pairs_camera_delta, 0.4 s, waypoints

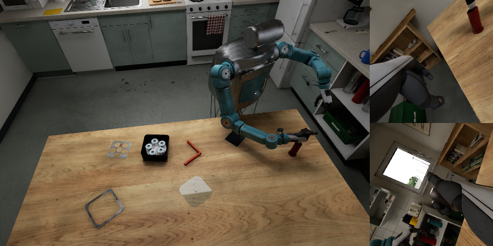R 696 18 1205, 65 -73 21, 74 57 -35, 0, tips 67 95 79, 21 36 76, 5 36 69. L 879 -95 1394, 3 67 75, -28 -71 65, 32, tips 15 -15 124, 15 -79 125, 6 -43 74. Base. Camera 1902, -3 -67 -75

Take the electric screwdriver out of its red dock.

R: position x=-1 y=-29 z=-31 rotation rx=+0.0 ry=-0.1 rz=+0.1 thumb thumb_x=-2 thumb_y=+1 thumb_z=+0 index index_x=+0 index_y=-1 index_z=-6 middle middle_x=+0 middle_y=+1 middle_z=-7 | L: position x=+0 y=-1 z=+0 thumb thumb_x=+0 thumb_y=+0 thumb_z=+0 index index_x=+0 index_y=+0 index_z=+0 middle middle_x=+0 middle_y=+0 middle_z=+0 | base forward=+0 left=+0 turn_left=+0.0
